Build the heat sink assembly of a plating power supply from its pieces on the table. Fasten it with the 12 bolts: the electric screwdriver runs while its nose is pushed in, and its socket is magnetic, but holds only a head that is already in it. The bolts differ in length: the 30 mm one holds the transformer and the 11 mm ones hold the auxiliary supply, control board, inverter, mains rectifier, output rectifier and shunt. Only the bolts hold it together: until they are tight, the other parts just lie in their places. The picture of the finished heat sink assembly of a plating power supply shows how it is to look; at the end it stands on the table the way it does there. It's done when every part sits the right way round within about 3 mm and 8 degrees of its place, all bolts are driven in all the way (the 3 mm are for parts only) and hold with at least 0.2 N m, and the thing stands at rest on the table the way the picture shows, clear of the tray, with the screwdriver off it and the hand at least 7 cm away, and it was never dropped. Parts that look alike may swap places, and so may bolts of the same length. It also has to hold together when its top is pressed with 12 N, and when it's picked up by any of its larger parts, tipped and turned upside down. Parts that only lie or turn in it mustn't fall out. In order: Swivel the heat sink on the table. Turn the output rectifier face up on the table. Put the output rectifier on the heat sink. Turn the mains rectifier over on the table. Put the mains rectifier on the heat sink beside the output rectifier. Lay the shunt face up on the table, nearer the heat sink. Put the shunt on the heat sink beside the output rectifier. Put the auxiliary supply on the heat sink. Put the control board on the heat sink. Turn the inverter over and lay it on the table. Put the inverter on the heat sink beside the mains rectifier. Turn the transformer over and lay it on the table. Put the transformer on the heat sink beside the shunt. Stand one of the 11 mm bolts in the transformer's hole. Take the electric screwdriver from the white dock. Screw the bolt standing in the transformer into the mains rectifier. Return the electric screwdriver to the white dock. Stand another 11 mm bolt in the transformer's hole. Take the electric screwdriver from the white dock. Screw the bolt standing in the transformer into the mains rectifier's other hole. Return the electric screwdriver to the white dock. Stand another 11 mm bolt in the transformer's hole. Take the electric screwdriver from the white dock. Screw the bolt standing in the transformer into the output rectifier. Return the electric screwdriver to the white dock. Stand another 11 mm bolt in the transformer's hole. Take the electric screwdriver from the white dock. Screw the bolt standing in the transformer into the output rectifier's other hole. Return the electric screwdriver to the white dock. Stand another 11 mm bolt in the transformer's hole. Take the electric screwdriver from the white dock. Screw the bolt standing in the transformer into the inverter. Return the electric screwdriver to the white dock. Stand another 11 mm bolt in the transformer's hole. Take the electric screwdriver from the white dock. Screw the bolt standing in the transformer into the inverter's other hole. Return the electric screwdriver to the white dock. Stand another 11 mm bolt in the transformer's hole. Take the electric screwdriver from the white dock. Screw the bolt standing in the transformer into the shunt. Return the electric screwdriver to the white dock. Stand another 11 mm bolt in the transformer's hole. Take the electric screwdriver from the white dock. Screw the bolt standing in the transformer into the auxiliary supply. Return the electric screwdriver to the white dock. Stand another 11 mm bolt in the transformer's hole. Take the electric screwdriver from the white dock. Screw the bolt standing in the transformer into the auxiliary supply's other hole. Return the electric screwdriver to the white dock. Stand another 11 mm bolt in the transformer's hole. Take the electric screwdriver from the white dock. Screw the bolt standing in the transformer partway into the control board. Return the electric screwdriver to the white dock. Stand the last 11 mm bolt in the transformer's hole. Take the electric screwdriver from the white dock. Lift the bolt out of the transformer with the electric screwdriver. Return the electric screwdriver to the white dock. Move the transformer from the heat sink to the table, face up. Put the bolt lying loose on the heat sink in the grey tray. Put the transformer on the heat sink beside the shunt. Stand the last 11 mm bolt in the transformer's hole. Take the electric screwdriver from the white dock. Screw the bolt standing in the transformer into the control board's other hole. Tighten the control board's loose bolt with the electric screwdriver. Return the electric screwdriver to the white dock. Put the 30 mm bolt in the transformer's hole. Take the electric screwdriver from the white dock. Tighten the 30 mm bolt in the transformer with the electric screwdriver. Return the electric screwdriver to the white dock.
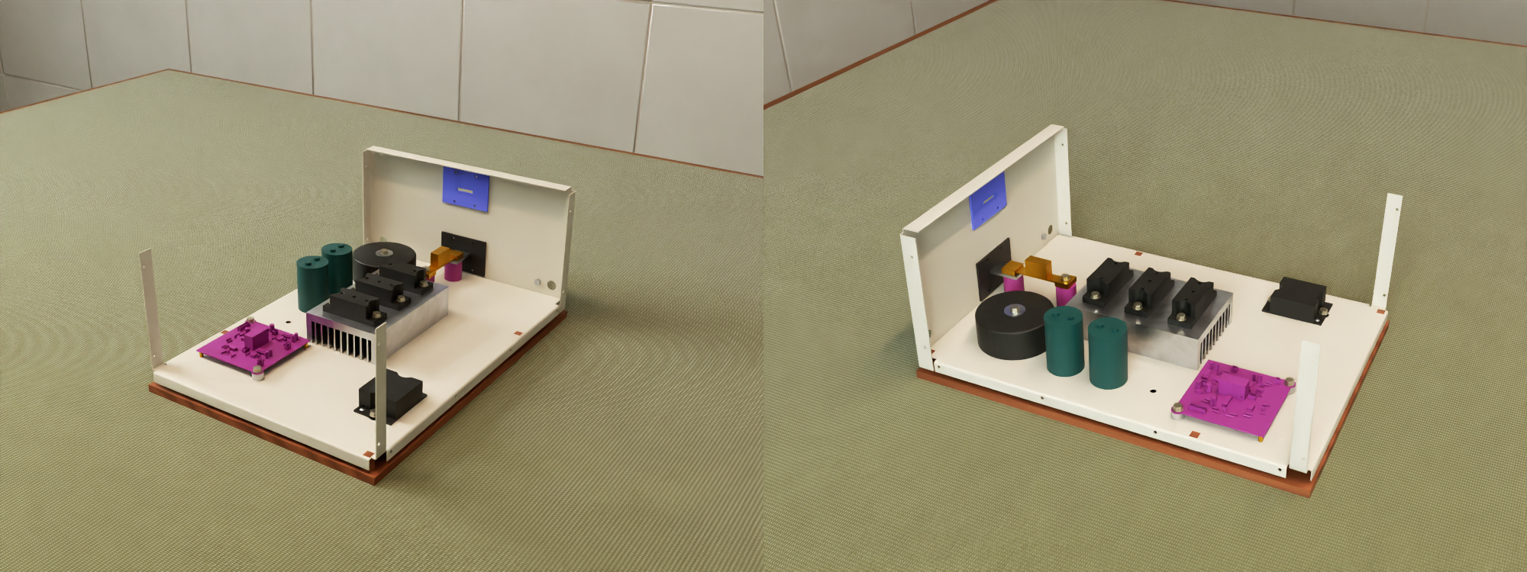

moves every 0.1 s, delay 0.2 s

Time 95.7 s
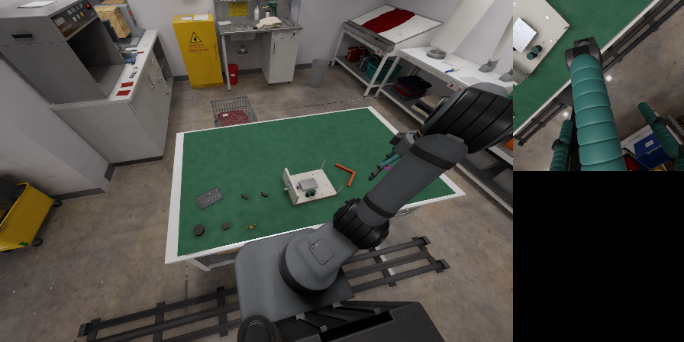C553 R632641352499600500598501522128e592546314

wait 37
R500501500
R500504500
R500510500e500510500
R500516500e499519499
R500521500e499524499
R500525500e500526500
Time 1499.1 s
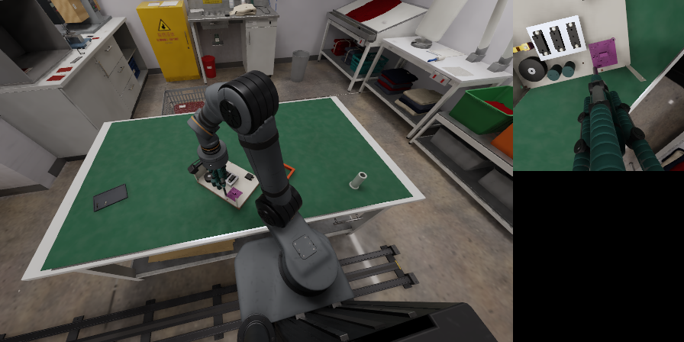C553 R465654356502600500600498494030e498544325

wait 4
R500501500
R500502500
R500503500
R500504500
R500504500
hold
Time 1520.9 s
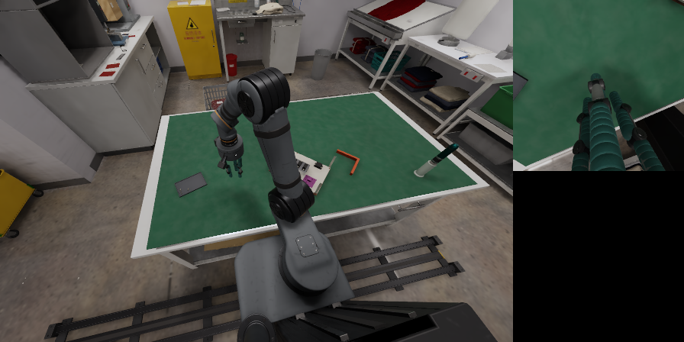C553 R478660370502600499589499545034e505547337

R451518501
R451518501
R451518501
R451518502501500502500
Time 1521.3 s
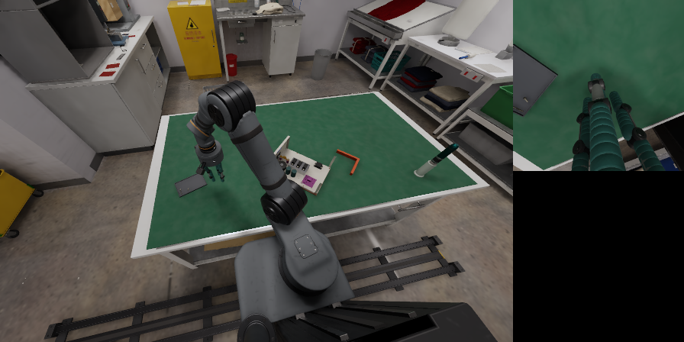C553 R454669370502600499589499545034e488556340

R451518502
R451518502
R454517501
R458515501
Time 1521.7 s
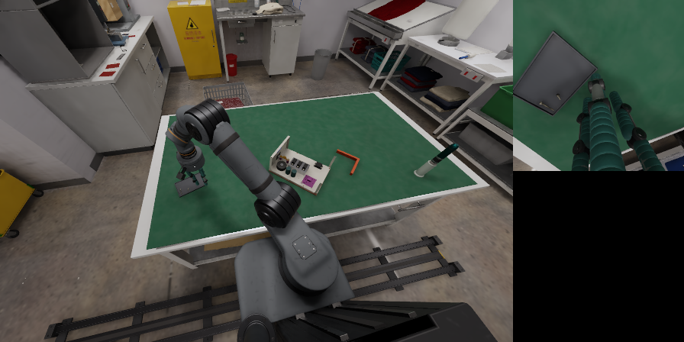C553 R432677370501600499589499545034e471567342

R467512501
R477508501
R488503501
R496501502
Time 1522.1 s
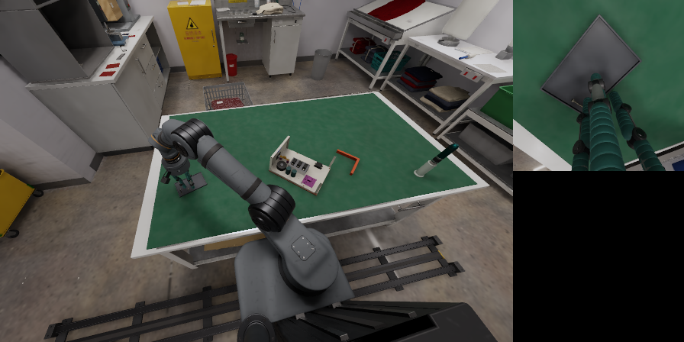C553 R416684369501600499589499545034e458581341

R500500501500500501500
hold
hold
hold
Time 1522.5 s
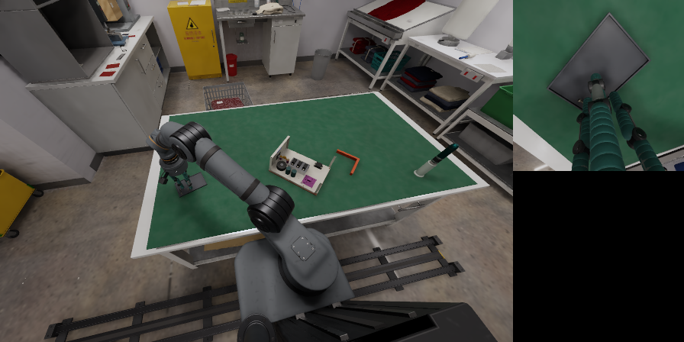C553 R413684369500600499589500545034e457583341

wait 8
R500500500500500500482
R500501500
hold
R500503500
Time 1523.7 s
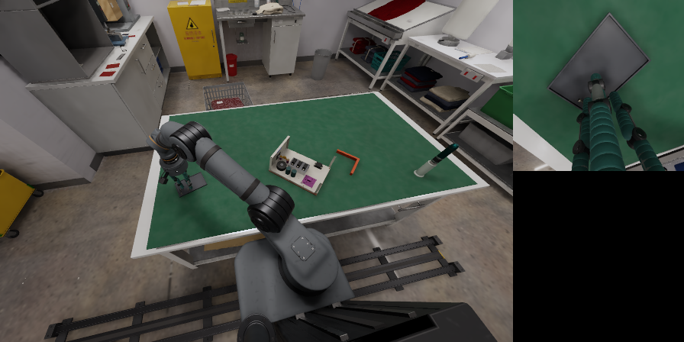C553 R414684369500600499589500545033e457583341

R500504499
R500505499
R501504499
R501504500
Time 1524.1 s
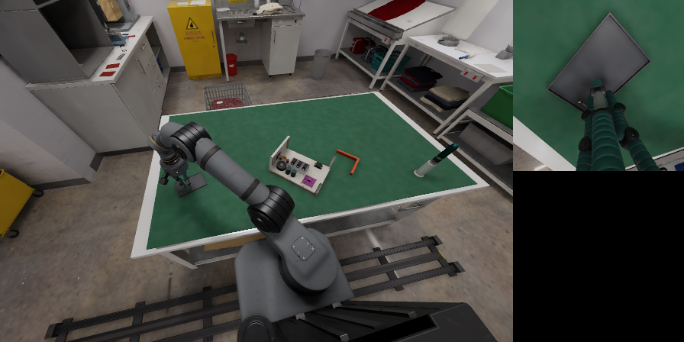C553 R414685369500600499589500545016e456584341

R500504500
R499504500
R500503500
R500503500
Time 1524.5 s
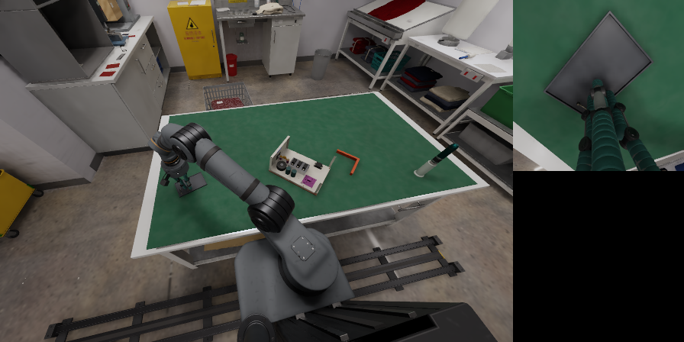C553 R414687369500600500589500545016e456585341

hold
R500502499
R500502500
R500502500
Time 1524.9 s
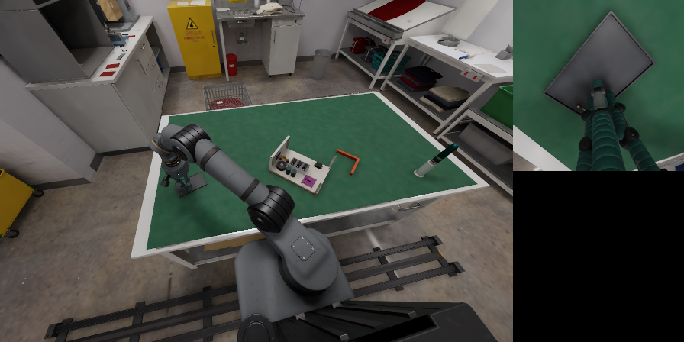C553 R414688369500600499589500545016e456585341

R500502500
R500500500
hold
hold
hold
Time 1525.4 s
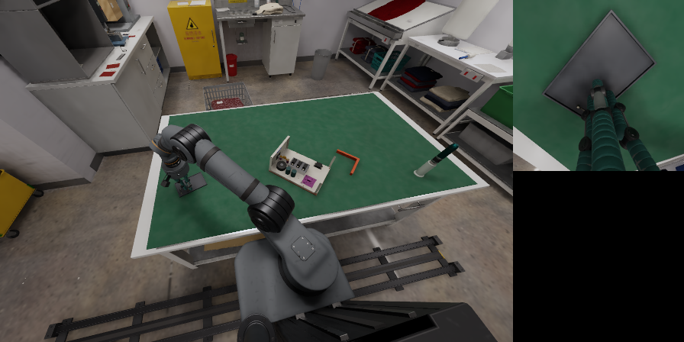C553 R414689369500600500589500545016e456586341

hold
hold
hold
hold
R500500500500500500491
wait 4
